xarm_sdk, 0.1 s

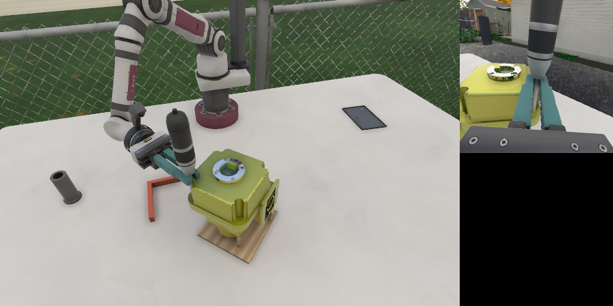R 510 -136 208, 81 59 -5, 59 -81 0, 9. Camera 866 -125 561, -74 15 -65, 22 97 -4
arm.set_servo_cartesian([510.0, -135.8, 207.6, -179.8, -87.2, 35.7])
arm.set_gripper_position(101)

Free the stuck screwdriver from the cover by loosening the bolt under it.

arm.set_servo_cartesian([511.3, -133.5, 207.6, -191.9, -87.2, 48.1])
arm.set_gripper_position(5)
